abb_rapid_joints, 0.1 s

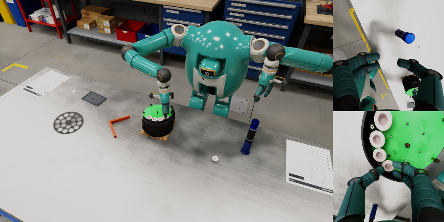R joints 83 58 -63 111 82 -87 -133, 457 -139 143, 7 6 -100, -92 -39 -9, 17, tips 0 -18 145, 12 16 146, -12 17 146. L joints 74 90 -30 126 -68 106 39, 346 301 312, 0 0 -100, 94 -34 0, 34, tips 0 26 130, 12 -25 130, -12 -25 130. Torso joints 456. Base. Camera 1306 250 1007, -68 -31 -67, -41 91 -1
T_ROB_R: MoveAbsJ [82.9,57.7,-63.4,111.1,82.2,-86.8,-132.7], vmax, fine, tool0;
T_ROB_R: g_MoveTo 17.4;
T_ROB_R: Set_thumb [0.0,-18.0,145.0];
T_ROB_R: Set_index [11.5,16.5,146.2];
T_ROB_R: Set_middle [-11.5,16.6,146.4];
T_ROB_L: MoveAbsJ [74.4,90.4,-30.1,125.8,-68.3,105.9,39.5], vmax, fine, tool0;
T_ROB_L: g_MoveTo 33.7;
T_ROB_L: Set_thumb [0.0,25.9,129.5];
T_ROB_L: Set_index [11.5,-24.8,130.3];
T_ROB_L: Set_middle [-11.5,-25.0,130.4];
Set_torso [456.2];
Set_base [0.0,0.0,0.0];

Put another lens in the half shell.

T_ROB_R: MoveAbsJ [84.0,57.9,-62.6,111.3,83.5,-87.9,-132.5], vmax, fine, tool0;
T_ROB_R: g_MoveTo 17.6;
T_ROB_R: Set_thumb [0.0,-17.6,145.1];
T_ROB_R: Set_index [11.5,16.4,146.2];
T_ROB_R: Set_middle [-11.5,16.8,146.3];
T_ROB_L: g_MoveTo 33.6;
T_ROB_L: Set_thumb [0.0,25.4,129.5];
T_ROB_L: Set_index [11.5,-24.9,130.2];
T_ROB_L: Set_middle [-11.5,-25.3,130.3];
Set_base [0.0,0.2,0.0];
